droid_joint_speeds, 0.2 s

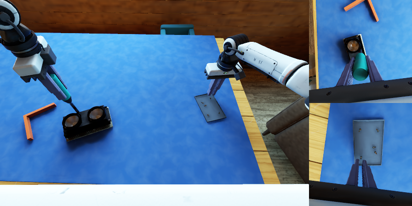R joints 66 28 -77 52 -107 78 -162, 586 -276 38, 0 0 -100, -9 100 0, 10. L joints 101 59 -106 101 -86 82 144, 463 318 202, -1 0 -100, 97 24 -1, 33. Torso joints 408. Base. Head 0 56. Camera 141 0 605, 56 0 -83, 0 -100 0

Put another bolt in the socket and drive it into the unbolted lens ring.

[0.00, 0.00, 0.00, 0.00, 0.00, 0.00, 0.00, 0.92, 0.00, 0.03, 0.00, 0.03, -0.01, 0.00, 0.00, 1.00, 0.000, 0.000, 0.000, 0.00, 0.00, 0.00]
